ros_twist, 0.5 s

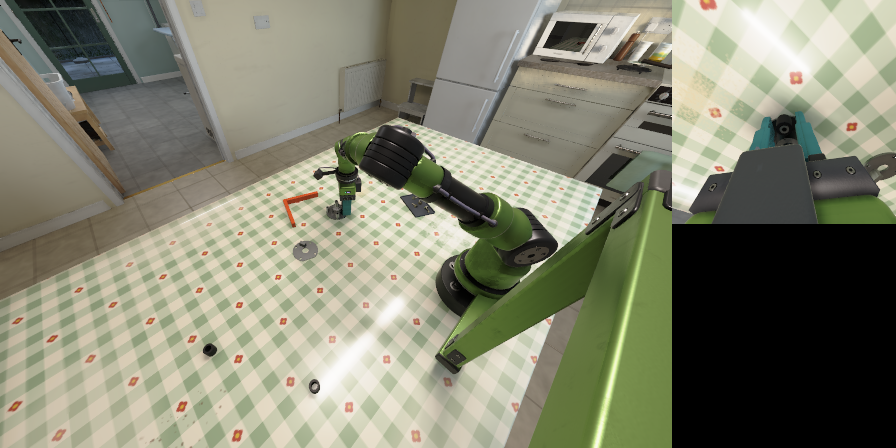R 433 23 21, -1 -2 -100, -77 64 0, 32. Camera 38 445 547, 50 -47 -73, -69 -73 0

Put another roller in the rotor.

twist: {linear: {x: -0.011, y: -0.021, z: 0.087}, angular: {x: 0.01, y: 0.00, z: 0.04}}
gripper: {position: 0.032}
